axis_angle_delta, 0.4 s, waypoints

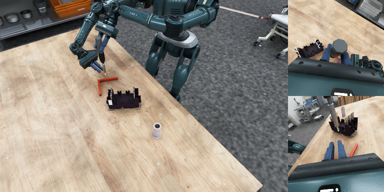R 547 -180 879, 0 95 -33, 100 -2 -7, 13. L 570 -116 1075, 71 -1 -70, 0 -100 1, 29. Base. Camera 1113 580 1654, -53 -40 -75, -60 80 0

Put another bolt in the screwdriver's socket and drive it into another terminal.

right position: -4.2 -11.4 -1.2; rotation: -0.84 0.47 -0.28 26.8
left position: 4.3 5.3 1.3; rotation: -0.05 -1.00 0.00 0.1; gripper: 0.0
